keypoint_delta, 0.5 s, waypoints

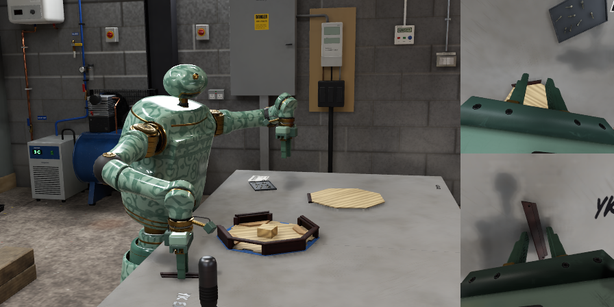R -142 598 1407, 0 100 0, -9 0 -100, 34. L 221 442 2218, 0 100 0, 48 0 88, 33. Base. Camera 1373, 0 19 98, 100 2 0

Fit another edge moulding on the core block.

R499502500500499495501499504 L500500500500500500500500500 B500500500
